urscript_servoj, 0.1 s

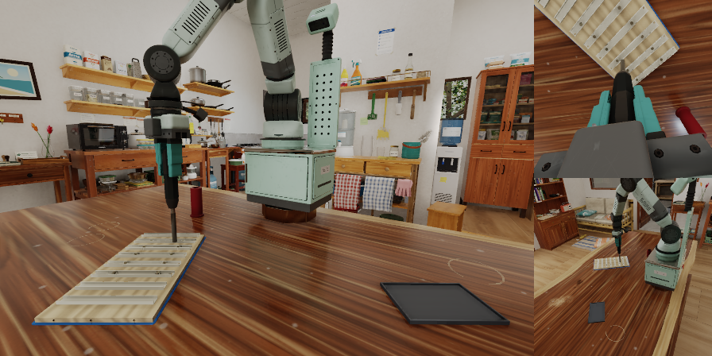R joints -19 35 -33 118 32 36 -38, 412 -87 197, 0 0 -100, 3 -100 0, 28. Camera 739 405 270, -82 -55 -16, -56 83 1
servoj([-0.3278, 0.6039, -0.5826, 2.0664, 0.5581, 0.6326, -0.6654])
rq_move(178)

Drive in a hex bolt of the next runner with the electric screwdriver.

servoj([-0.3350, 0.6027, -0.5823, 2.0685, 0.5579, 0.6313, -0.6585])
rq_move(255)
